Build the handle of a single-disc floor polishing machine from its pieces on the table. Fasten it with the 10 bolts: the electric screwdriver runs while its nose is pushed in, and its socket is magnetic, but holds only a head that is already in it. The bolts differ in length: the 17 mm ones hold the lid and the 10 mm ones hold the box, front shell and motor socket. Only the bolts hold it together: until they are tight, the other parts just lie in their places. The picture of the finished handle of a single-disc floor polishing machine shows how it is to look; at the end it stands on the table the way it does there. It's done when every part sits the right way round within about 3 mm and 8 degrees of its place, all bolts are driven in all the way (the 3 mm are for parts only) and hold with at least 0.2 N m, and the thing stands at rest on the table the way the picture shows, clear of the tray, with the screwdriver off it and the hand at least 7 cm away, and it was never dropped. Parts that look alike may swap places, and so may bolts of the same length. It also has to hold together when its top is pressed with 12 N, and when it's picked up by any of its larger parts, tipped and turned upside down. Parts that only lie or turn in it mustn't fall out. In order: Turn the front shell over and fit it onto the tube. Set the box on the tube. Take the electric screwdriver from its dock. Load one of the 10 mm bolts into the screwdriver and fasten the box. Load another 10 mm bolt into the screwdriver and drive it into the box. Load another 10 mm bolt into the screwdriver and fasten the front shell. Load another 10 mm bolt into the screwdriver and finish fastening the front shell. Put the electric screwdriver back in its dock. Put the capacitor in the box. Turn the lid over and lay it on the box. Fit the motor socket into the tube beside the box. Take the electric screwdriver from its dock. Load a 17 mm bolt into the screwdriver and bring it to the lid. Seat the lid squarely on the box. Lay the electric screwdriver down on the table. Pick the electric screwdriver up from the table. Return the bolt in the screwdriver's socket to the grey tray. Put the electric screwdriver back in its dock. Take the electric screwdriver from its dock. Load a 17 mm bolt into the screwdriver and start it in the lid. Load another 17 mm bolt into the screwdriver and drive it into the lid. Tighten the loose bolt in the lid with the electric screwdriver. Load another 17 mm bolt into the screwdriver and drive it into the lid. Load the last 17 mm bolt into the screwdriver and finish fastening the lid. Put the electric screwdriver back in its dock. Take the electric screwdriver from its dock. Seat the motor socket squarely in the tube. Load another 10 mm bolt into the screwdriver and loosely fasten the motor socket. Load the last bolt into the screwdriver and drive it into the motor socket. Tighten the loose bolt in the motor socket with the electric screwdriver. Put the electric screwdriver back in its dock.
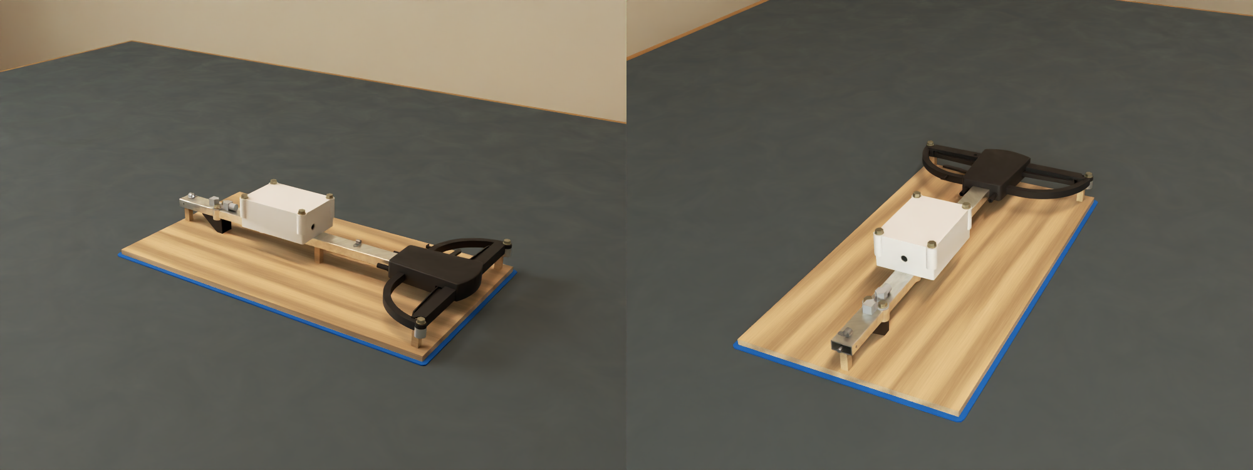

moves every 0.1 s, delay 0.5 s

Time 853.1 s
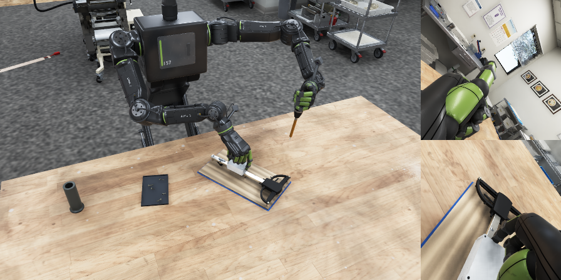C538 R527715486498600497580500440038t515511624i515582625m506545563r489544555l478542551e435681521 L568650503408487463462509592000t556401578i522461571m505467562r489470562l472457574e587635612

Li500500497m500499497
Li500500497r500499497
Li500500497
Li500500496
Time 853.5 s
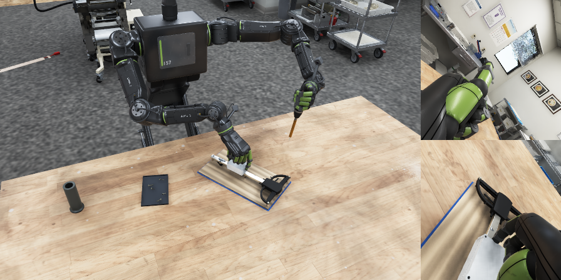C538 R527715486498600497580500440038t515511624i515582625m506545563r489544555l479542551e435681521 L568650503408487463462509592000t554400578i522461568m505468560r489470559l472458573e587635612

Li500500497r499499497
Li500500497
R499499501 Li500500497
Li500500497r500499497
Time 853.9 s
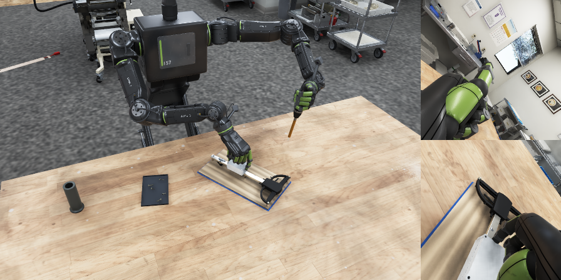C538 R527715486498600497580500440038t515511624i515582625m506545563r489544555l479542551e435681521 L568650503408487463462509592000t554400578i522462565m505468558r489470557l472458573e587634612

Ll501501497
Li500500497
Li500499498r500499497l500501498
hold
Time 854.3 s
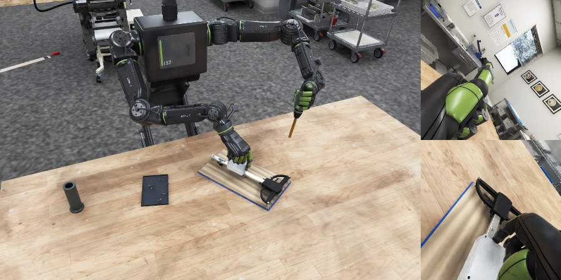C538 R527715486498600497580500440038t515511624i515582625m506545563r489544555l479542551e435681521 L568650503408486463462509592000t554400578i522462563m505468558r488471556l472458573e587635612

Li500499499
Li500499499r500499497
hold
Li500499499
